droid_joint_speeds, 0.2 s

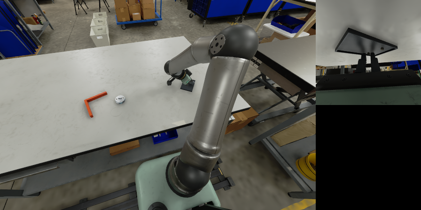R joints 36 31 34 112 -79 66 -49, 520 -237 20, 6 -74 -67, 100 8 1, 11. Torso joints 305. Base. Camera 4 131 548, 58 -15 -80, -25 -97 0

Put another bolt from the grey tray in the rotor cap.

[-0.01, 0.01, -0.01, 0.02, -0.02, -0.01, 0.03, 0.90, 0.000, 0.000, 0.000, 0.00]
